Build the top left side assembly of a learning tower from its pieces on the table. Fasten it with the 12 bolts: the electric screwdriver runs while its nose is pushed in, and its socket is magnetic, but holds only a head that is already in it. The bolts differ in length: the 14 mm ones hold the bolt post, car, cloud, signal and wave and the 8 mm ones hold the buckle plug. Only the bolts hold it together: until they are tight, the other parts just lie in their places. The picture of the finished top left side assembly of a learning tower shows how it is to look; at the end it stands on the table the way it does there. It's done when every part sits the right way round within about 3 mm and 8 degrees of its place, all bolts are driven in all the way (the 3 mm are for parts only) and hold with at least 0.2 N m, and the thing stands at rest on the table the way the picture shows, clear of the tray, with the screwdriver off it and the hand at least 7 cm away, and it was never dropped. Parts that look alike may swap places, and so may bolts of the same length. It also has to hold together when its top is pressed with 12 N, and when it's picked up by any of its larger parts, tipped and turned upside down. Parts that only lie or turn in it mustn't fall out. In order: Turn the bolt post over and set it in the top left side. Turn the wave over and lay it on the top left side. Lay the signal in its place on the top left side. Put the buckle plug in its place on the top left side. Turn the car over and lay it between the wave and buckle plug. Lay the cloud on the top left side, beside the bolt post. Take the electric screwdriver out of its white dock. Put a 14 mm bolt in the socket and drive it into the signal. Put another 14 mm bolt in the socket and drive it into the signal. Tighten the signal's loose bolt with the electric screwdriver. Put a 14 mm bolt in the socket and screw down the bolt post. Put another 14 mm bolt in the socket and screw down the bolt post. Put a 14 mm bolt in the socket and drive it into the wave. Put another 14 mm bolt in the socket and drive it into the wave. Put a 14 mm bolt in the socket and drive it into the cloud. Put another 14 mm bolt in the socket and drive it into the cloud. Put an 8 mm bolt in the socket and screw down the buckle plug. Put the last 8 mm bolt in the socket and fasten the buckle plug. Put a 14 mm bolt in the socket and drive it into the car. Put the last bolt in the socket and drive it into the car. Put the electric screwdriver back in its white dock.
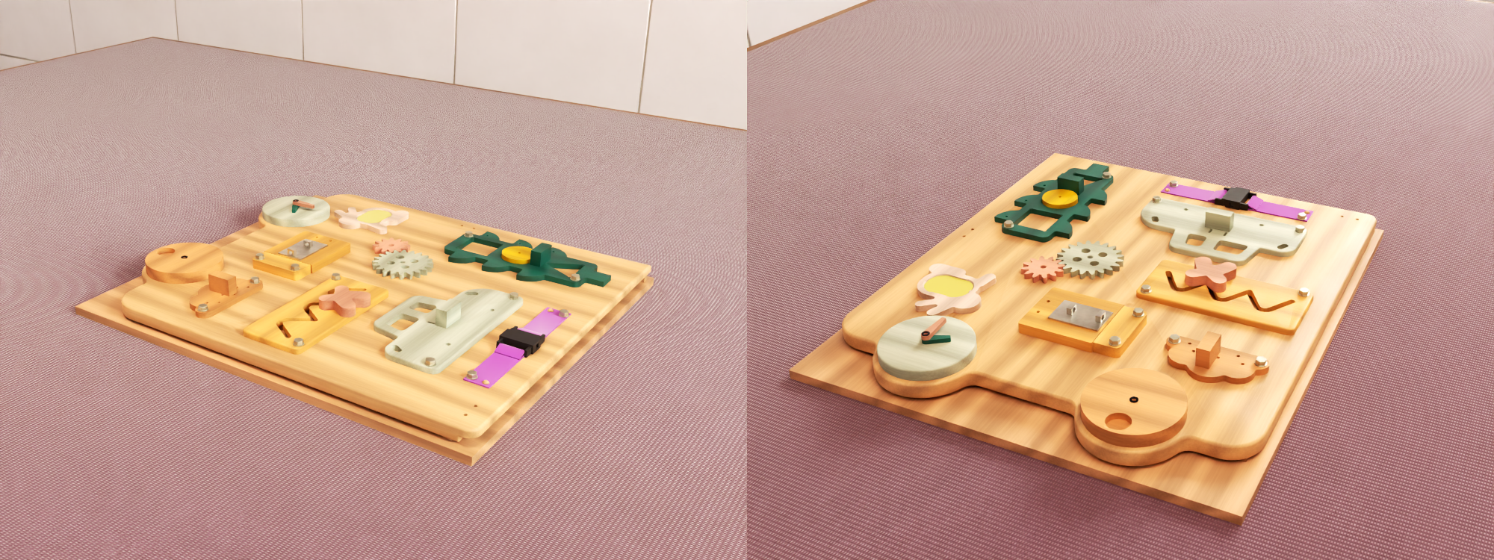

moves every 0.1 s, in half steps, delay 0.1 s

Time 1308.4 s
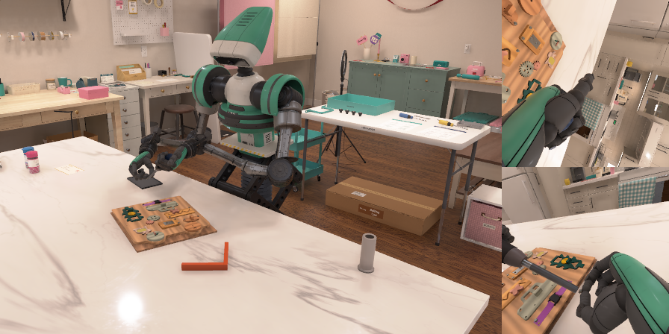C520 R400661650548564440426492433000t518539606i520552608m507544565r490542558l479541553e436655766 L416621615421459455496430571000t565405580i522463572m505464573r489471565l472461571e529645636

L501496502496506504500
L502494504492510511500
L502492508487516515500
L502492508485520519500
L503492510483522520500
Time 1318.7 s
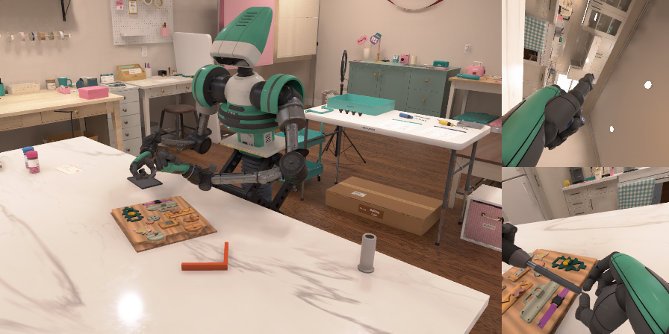C520 R401660648547564439426491434000t518536606i519556608m507544566r490541558l478541553e437655765 L420616625448418525563484576000t565405580i522464572m505464573r489471565l472461571e539636624

Ri500503500m500500505r500500502l501498503
Rl500500502
Rm499501503r500500502l500500502
Rr500500502 L502496499
Rm500500502l500500502 L504492496
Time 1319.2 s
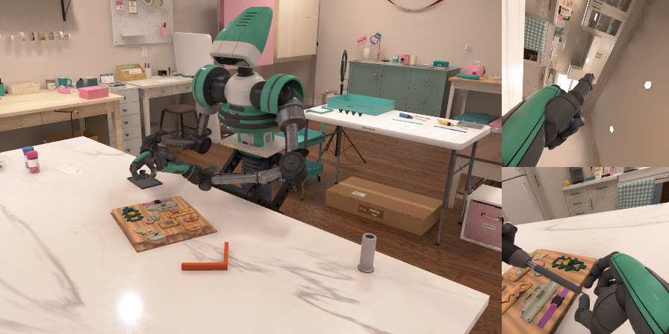C520 R401660648547564439426491434003t517534606i518560608m506544572r490541562l479539557e437655765 L420615625448418525563484576000t565405580i522464572m505464573r489471565l472461571e539636624

Rr500500502 L509488491499498498500
Rr500500502 L514482488498496496500
R496500506r500500502l500501501 L517478494495490489500e527488491
R488504517 L513476505493482481500
R479508526499496503500 L509476513489476474500
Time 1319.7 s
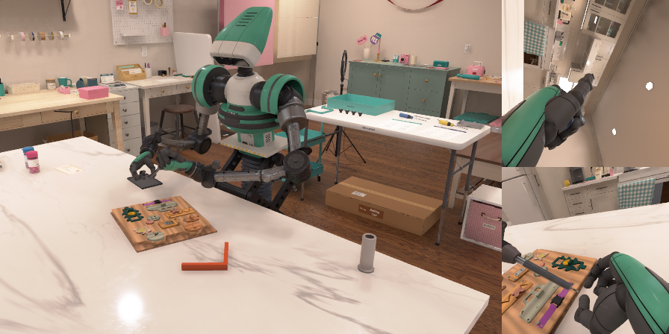C520 R401660649547564439426491434003t517534606i518560608m506543574r490541565l479539559e437655765 L423612622444421525559483579000t565405580i522464572m505464573r489471565l472461571e544634623

R475508530500492509500 L506478521488474470500
R482506518503486519500 L500480522487472469500
R499500494503478528500 L495484521486470467500e498504505
R514492473503470537500 L493488517484470468500
R522486460503466543500 L490492516484470468500
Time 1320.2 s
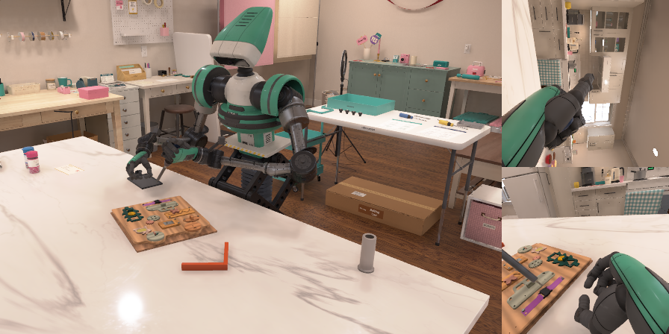C520 R397662653544570445435482426003t517534606i518560608m506543574r490541565l479539560e431652770 L423608627420442515532479592000t565405580i522464572m505464573r489471565l472461571e548635625

R527486455504464545500 L487496515485470465500
R526486454503464543500 L485500514487470464500
R527486455503464543500 L481504512486470467500
R527486455503464546500 L479506508486470467500
R528486457502464544500 L479512504486470467500e441510511
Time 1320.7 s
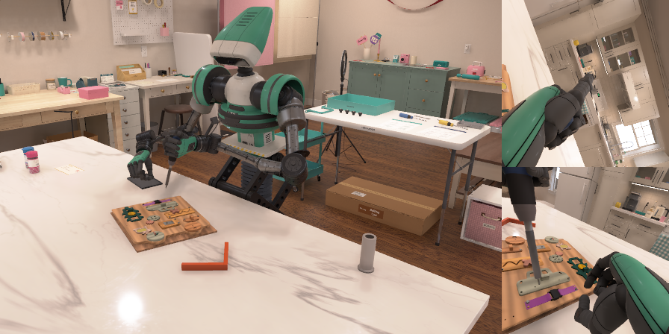C520 R403659642528587459474466410003t517534606i518560608m506543574r490541565l479539560e418649761 L419609630404471496500487599000t565405580i522464572m505464573r489471565l472461571e539638627

R527488460502466539500 L481518503488474470500
R522488467503472532500 L485524501490480476500
R515492477503480523500 L489532501493486486500
R509494487500490513500 L496532500496492493500
R504496496498496505500 L499526498
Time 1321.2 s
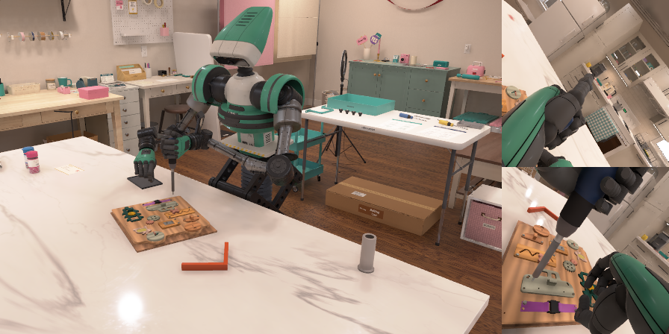C520 R409657632508594466512465407003t517534606i518560608m506543574r490541565l479539560e411645750 L414616629403492478478500597000t565405580i522464572m505464573r489471565l472461571e528641630

L500514500501500497500
R501500502500500500500
hold
hold
R502498499
hold
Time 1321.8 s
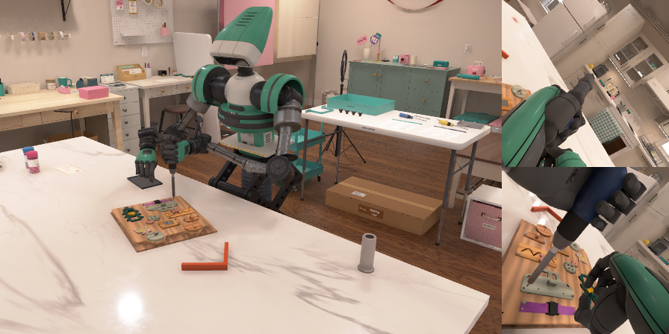C520 R409657632506594466515465407003t517534606i518560608m506543574r490541565l479539560e410645750 L414620629403494476476501597000t565405580i522464572m505464573r489471565l472461571e528642631

hold
hold
hold
hold
hold
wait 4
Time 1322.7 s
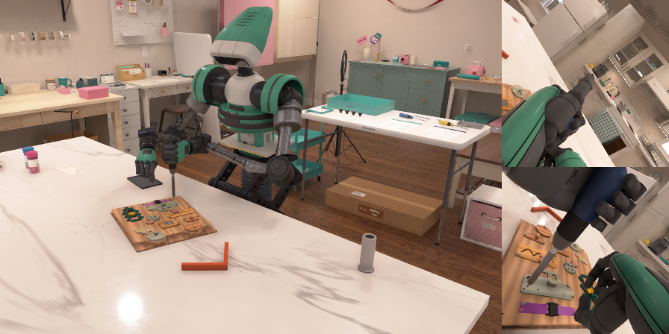C520 R409656632506594466515465407003t517534606i518560608m506543574r490541565l479539560e410645749 L414620629403494476476501597000t565405580i522464572m505464573r489471565l472461571e528642631

hold
hold
hold
hold
hold
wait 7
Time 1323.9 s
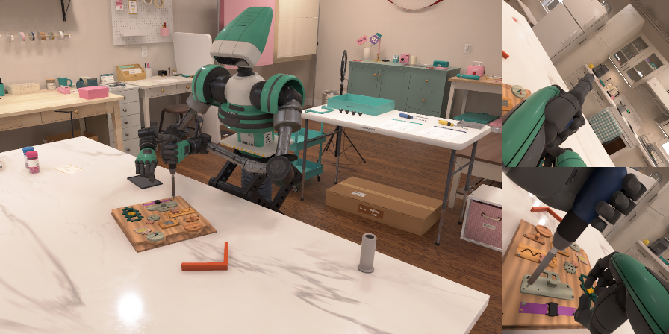C520 R409656632506594466515465407003t517534606i518560608m506543574r490541565l479539560e410645749 L414620629403494476476501597000t565405580i522464572m505464573r489471565l472461571e528642631

hold
L503500501
L504504503
L504508503
L503508501
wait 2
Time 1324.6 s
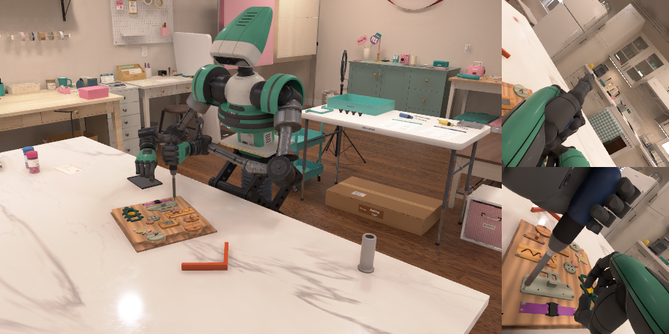C520 R409656632506594466515465407003t517534606i518560608m506543574r490541565l479539560e410645749 L414622629403494476476501597000t565405580i522464572m505464573r489471565l472461571e529642632

hold
hold
hold
hold
hold
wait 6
